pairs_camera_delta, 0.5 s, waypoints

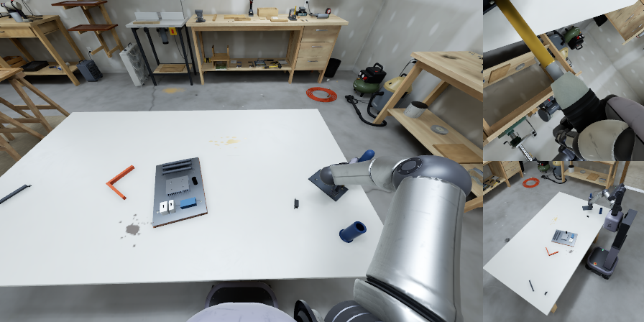R 504 40 644, 97 23 -11, 24 -63 74, 0, tips 14 55 98, 18 60 104, 4 32 101, -11 45 101. Base. Head 0 50. Camera 1420, 0 -65 -76

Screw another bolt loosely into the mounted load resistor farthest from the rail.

position x=+12 y=+7 z=-8 rotation rx=+0.0 ry=+0.3 rz=+0.4 thumb thumb_x=+2 thumb_y=+13 thumb_z=-8 index index_x=+0 index_y=-8 index_z=-2 middle middle_x=+0 middle_y=-3 middle_z=-1 ring ring_x=+0 ring_y=+0 ring_z=+1 | base forward=+0 left=+0 turn_left=+0.0
